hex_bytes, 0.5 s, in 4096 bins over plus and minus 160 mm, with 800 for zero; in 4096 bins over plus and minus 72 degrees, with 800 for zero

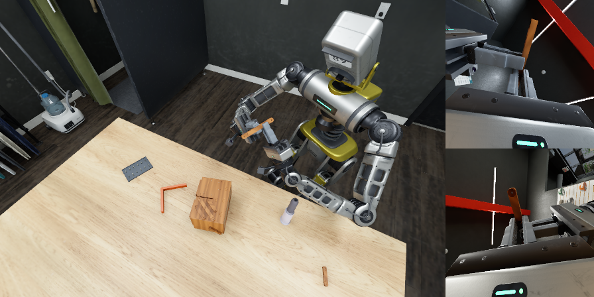R 97 538 515, 25 -69 -68, 46 70 -54, 13. L 125 531 517, -46 -70 54, 25 -69 -68, 8. Base. Camera 1000, -3 78 62, 100 3 0

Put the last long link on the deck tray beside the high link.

800800800800800800FF9800800800800800800A2C800800800
